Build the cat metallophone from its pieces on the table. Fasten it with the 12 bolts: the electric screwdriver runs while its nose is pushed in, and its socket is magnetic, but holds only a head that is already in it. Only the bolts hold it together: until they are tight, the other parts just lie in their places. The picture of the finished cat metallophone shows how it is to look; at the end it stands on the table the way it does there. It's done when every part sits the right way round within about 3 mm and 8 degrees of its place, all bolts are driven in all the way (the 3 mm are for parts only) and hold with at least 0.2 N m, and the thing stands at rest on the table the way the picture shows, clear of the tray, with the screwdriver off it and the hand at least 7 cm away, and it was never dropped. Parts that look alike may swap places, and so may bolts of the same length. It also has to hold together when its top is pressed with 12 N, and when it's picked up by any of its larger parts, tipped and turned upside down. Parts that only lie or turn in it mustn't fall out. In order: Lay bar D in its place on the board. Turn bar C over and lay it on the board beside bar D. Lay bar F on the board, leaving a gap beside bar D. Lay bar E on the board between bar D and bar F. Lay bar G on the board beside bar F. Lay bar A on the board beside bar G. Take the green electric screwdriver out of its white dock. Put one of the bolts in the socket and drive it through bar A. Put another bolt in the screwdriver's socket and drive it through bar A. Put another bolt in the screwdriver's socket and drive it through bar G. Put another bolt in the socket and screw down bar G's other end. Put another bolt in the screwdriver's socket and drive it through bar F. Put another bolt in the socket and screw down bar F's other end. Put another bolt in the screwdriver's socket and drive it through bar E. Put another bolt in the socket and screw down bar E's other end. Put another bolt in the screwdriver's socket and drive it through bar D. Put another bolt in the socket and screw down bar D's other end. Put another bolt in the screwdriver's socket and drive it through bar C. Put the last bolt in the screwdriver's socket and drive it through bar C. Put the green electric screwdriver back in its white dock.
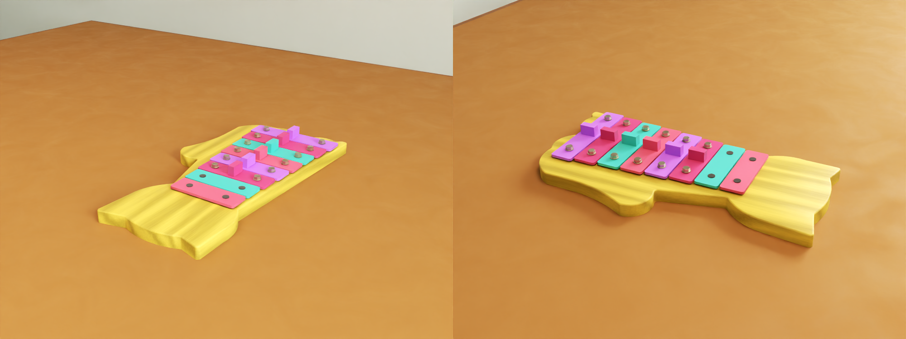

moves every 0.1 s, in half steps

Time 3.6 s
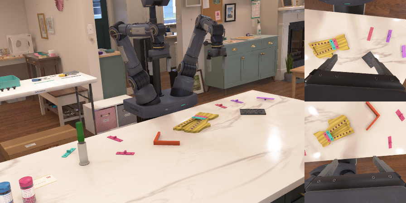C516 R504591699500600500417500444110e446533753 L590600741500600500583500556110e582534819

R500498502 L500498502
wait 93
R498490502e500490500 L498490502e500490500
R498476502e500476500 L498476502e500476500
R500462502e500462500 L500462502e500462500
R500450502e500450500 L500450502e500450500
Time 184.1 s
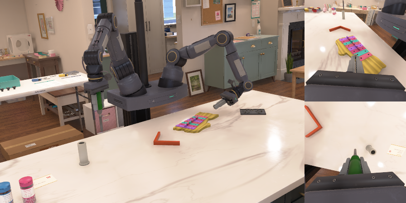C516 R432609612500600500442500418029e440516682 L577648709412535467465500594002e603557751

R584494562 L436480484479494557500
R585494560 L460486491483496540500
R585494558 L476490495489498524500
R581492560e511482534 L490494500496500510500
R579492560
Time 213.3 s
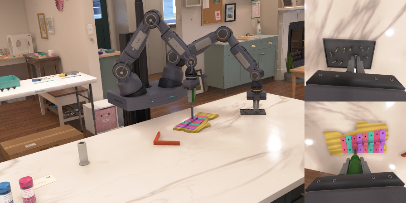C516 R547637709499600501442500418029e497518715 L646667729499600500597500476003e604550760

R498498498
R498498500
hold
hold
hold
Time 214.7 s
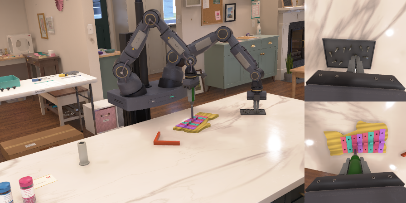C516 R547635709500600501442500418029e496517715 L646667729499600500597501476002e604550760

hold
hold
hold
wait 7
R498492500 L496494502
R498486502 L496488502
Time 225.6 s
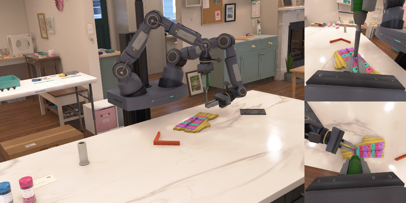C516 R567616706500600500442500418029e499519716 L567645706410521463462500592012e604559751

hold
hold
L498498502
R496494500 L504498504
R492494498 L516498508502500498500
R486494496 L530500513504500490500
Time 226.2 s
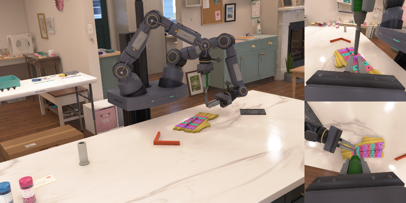C516 R567615706500600500442500418029e498519716 L570645707410523463462500592012e605559752

R480500490 L546500515509500478500
R476514483 L564500518513500466500
R477528479 L580502520519500452500
R479540479 L594504520525498441500
R482544484 L604504521528498435500
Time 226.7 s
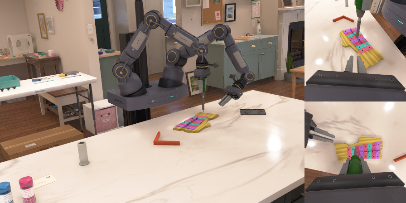C516 R561623701500600500442500418029e497519713 L591646712428563470461500592012e599545753

R488538488 L605504523526498437500
R492530492 L611508525526496439500
R494518498 L607514525523496445500
R494510502 L607516525523496449500
L607518527521496455500e483510464
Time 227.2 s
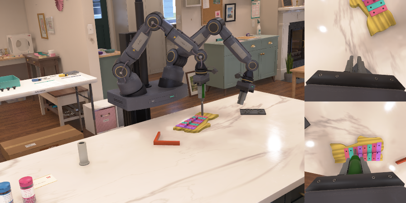C516 R560629700500600500442500418029e500521711 L622650719471595486458500591012e590536749

L605522527519496458500
L601526527517494464500
R498496500 L591530522513494472500
L578534520510496480500
L558532513506498486500
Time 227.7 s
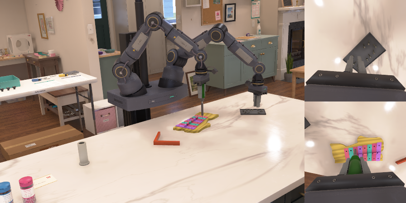C516 R560629700500600500442500418029e500521711 L645657725496600498454500589012e591545742

L538530509504498492500
L520524506502498496500
L508518504
L500510500
hold
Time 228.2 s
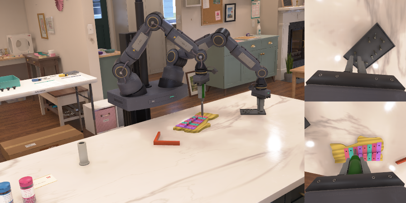C516 R560629700500600500442500418029e500521711 L652663726500600500453500588012e595552740

hold
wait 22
R496500502
R494502502
R494504504
R492506504
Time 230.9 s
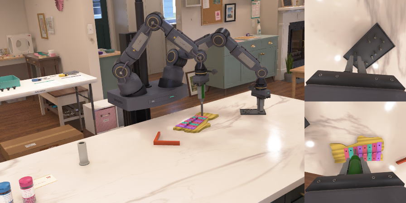C516 R560630700500600500442500418029e500521711 L652663726500600500453500588012e595552740

R492508504
R492508504
R492506502
R496504502
R498504500
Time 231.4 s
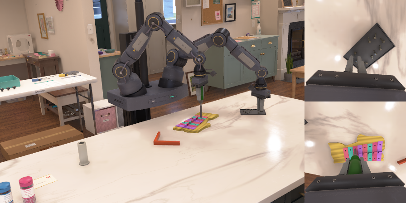C516 R558633701500600500442500418029e501521711 L652663726500600500453500588012e595552740

R498506500
R496506500
R496506502
R496504502
R498504500
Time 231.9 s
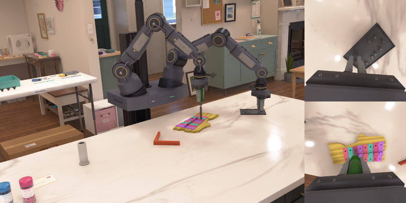C516 R558635701500600500442500418029e502522711 L652663726500600500453500588012e595552740

R498498500
hold
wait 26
L496498500
R498502500 L494500498500498500500
R496506500 L492502496500494500500
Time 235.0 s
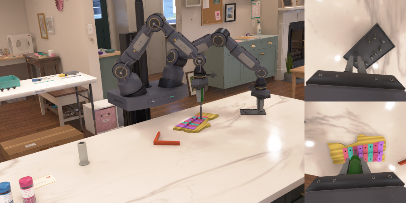C516 R558635701499600500442500418029e502523711 L651663726500600500452500588012e594552740

R496510500 L490504494500492500500
R496510500 L490506494500494500500
L494510498
L496510500
L498506502
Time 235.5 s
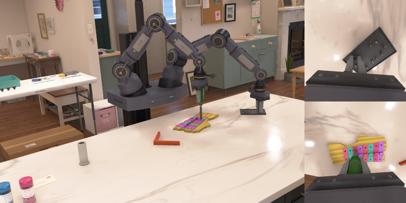C516 R558636701500600500442500418029e502523711 L650666725500600500449500586012e594553739

R496506502 L498502502
hold
hold
hold
hold
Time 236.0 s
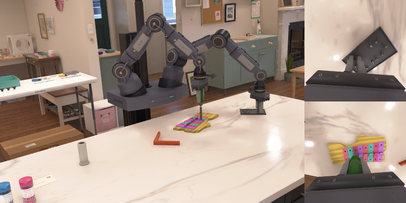C516 R558636701500600500442500418029e502523711 L650666725500600500449500586012e594554739

L498498500
hold
hold
L498498500500498498497
R496506500
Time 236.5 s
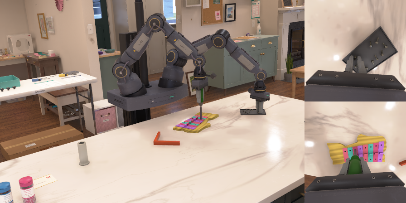C516 R558636701500600500442500418029e502523711 L650667725500600500448500586012e594553739

R498508502 L498496500500500500505
R498508502 L498496500
R496508502
hold
R496508500 L496494500
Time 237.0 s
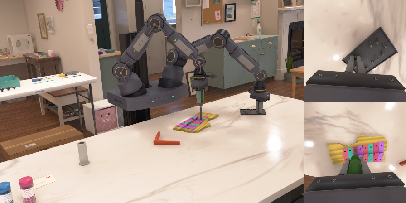C516 R558636701500600500442500418029e502523711 L650666725500600500448500586009e594553739

L494494498
L492494496
L492498496
L494500498
L496502500
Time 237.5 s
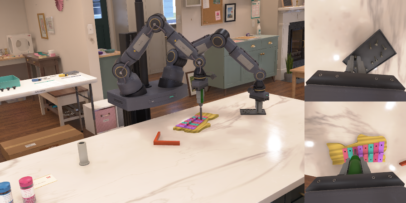C516 R558637701500600500442500418029e503523711 L649666724500600500448500586009e593553738

L496500500500500500514
hold
L498498502
L502498504
L506496504500500500492
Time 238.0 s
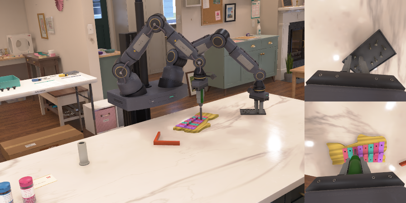C516 R558637701500600500442500418029e503523711 L649666724500600500448500586023e594553738

L506498504
L504500504
L502502502
L500506502
R496502500 L498504500500500500489
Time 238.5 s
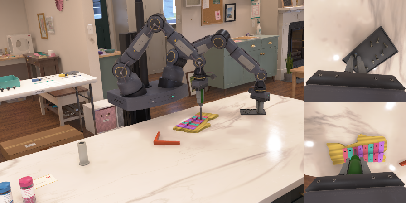C516 R558637701500600500442500418029e503523711 L650667725500600500448500586010e595554739

R496498500
R496498500
hold
hold
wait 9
R498498502 L498492500
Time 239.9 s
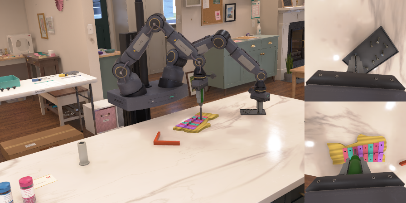C516 R558636701500600500442500418029e502523711 L650667725499600500448500586002e595554739

R498494502 L496484500
R496486502 L490472500
R496476500 L480464500498502502500
R496474502 L462462493496504506500
R498480502 L440466489494504512500
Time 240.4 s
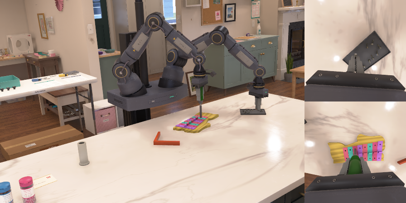C516 R558633701500600500442500418029e500521711 L646660724497600498450500586002e592547740

R502476504 L416476484490506520500
R504466504 L398486481485508526500
R508456506 L387488475481508536500
R510452506 L385488471479508543500
R514450508 L385486471477506549500
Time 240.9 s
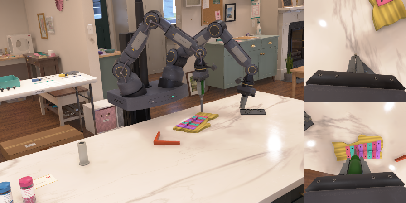C516 R560623702500600500442500418029e497518713 L619656718469594485456500590002e591539747

R516446510 L383484471475506555500
R518446512 L381482473472506561500
R518448514 L381482473470506567500e544556515
R514462512 L383478473468504573500
R508480508 L389474475466502575500
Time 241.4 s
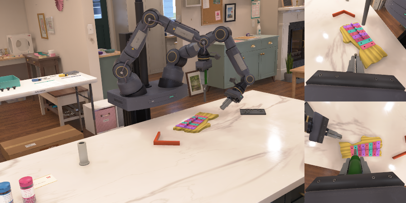C516 R565610705500600500442500418029e495517715 L587651710423555468461499592002e601550753

R504492506 L400472480468502571500
R504498506 L412474484472502565500
R502504504 L434482490481500550500
R498506502 L460488495487500532500
R496506502 L478492499494500516500
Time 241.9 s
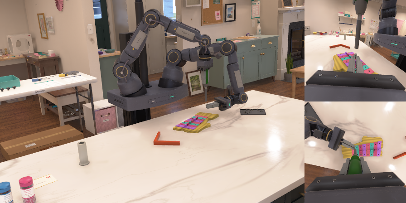C516 R566611706500600500442500418029e496517716 L567646706407502462462500593002e609571754

R498506500
hold
hold
hold
L498498500
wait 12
R496500500
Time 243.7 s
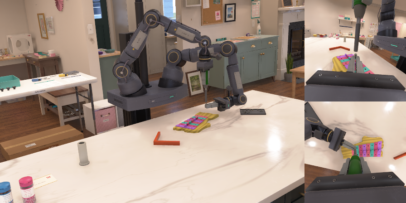C516 R567612706500600500442500418029e497518716 L566645706407500462462500593002e609572754

R498506502
R498510504
R498508502
R498504500
R498502502
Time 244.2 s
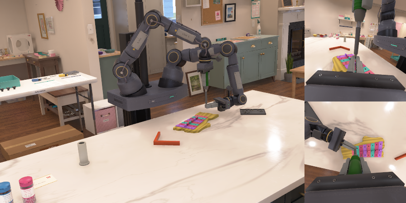C516 R567614707500600500442500418029e498518716 L566646706407500462462500593002e609572754

R500500502
hold
R502500502
R502500504
R504500504 L498498500500500498500
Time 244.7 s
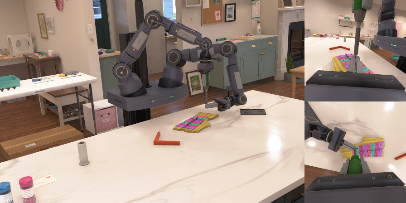C516 R567614707499600500442499418029e499519716 L566646707407500462462500593002e609572754

L498498500504500488500
R498500502 L498498500509500478500
R496500502 L498496500511500474500
R498500502 L498496500509500478500
R498504502 L498496502504500488500
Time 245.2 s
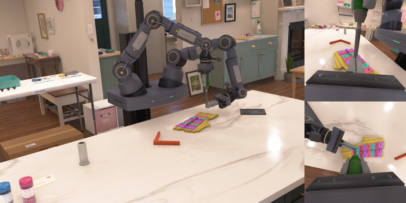C516 R567615707499600499442499418029e499519716 L567646707409519463462500592002e606561753

R498508502
R498508500 L496496500
R498508500
hold
hold
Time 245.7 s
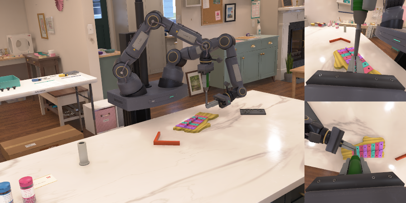C516 R568616707499600500442499418029e499519716 L567646707410521463462500593002e606560753

R498500502
R498496502
hold
hold
hold
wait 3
